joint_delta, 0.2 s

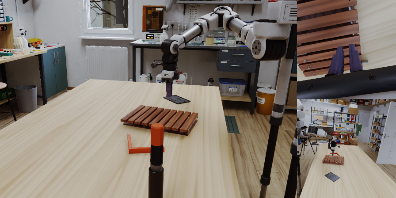R joints 68 110 -105 122 -81 70 61, 640 -78 129, -2 -4 -100, -18 -98 4, 12. Torso joints 651. Base. Camera 547 1205 494, 14 -95 -29, -99 -15 1

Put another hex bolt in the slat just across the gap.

R536473506511442503582500 T502 B500500500
